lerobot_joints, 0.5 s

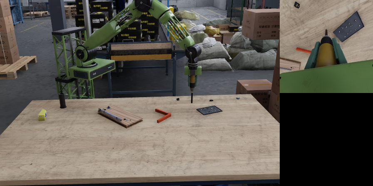R joints -1 51 87 1 42 70, 970 23 164, 0 0 -100, 93 36 0, 34. Torso joints 700. Base. Camera 1609 -1726 845, -48 80 -37, 86 51 -3
{"j1.pos": -1.3, "j2.pos": 51.2, "j3.pos": 86.8, "j4.pos": 0.8, "j5.pos": 41.5, "j6.pos": 70.0, "grip.pos": 32, "t1.pos": 699.7, "forward.pos": 0.0, "left.pos": 0.0, "turn_left.pos": 0.0}

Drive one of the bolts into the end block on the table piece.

{"j1.pos": 2.2, "j2.pos": 51.5, "j3.pos": 87.5, "j4.pos": 17.6, "j5.pos": 38.1, "j6.pos": 68.3, "grip.pos": 22, "t1.pos": 699.8, "forward.pos": -0.3, "left.pos": 0.1, "turn_left.pos": 0.0}
